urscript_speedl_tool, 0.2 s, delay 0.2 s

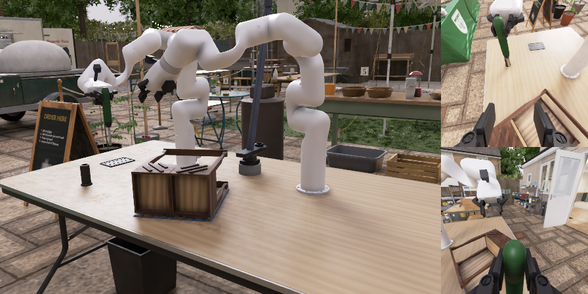R -448 162 1559, 53 13 -84, -85 0 -53, 29. L -246 150 1410, -54 68 49, 72 8 69, 58. Camera 544, -1 23 97, 100 3 0

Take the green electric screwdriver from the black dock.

speedl(in_tool([0.095, -0.071, 0.184, 0.42, -0.02, -0.03]), a=5) # right
rq_move(255) # right
speedl(in_tool([0.004, -0.003, 0.050, -0.01, 0.03, -0.02]), a=5) # left
rq_move(88) # left
